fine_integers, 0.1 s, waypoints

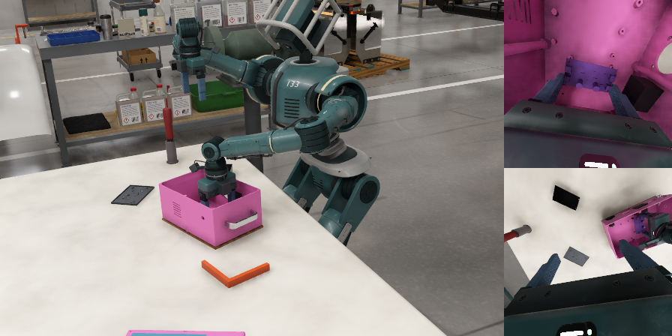R 406 -92 358, -1 0 -100, 0 100 0, 110. L 478 173 52, 0 -1 -100, -98 -19 0, 84. Base. Camera 1170 1598 833, -46 -81 -38, -86 51 -5
40633,-9246,35798,-29,-31347,9,11000,47812,17323,5160,24151,-19945,101,8381,0,0,0

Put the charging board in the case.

40583,-9277,35648,-36,-31352,8,11000,47829,17262,3981,24291,-19784,76,7396,-36,14,-1
